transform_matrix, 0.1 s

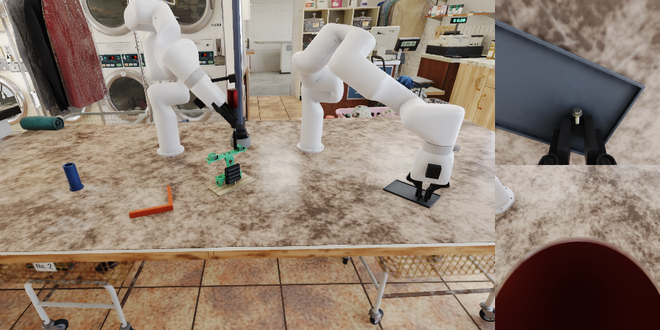R 346 -16 253, 2 66 -76, 100 -4 0, 30. L 513 602 28, 0 -1 -100, 45 89 0, 13. Camera 1271 55 525, -89 -2 -45, 0 100 -3
right matrix: 0.031 0.999 0.025 0.346 0.755 -0.040 0.655 -0.016 0.655 -0.001 -0.755 0.253; gripper: 0.030
left matrix: -0.892 0.452 0.000 0.513 0.452 0.892 -0.005 0.602 -0.003 -0.005 -1.000 0.028; gripper: 0.013

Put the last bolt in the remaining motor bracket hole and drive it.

right matrix: 0.031 0.999 0.025 0.346 0.755 -0.040 0.654 -0.016 0.655 -0.001 -0.756 0.252; gripper: 0.000
left matrix: -0.892 0.452 0.000 0.513 0.452 0.892 -0.006 0.602 -0.003 -0.005 -1.000 0.027; gripper: 0.001
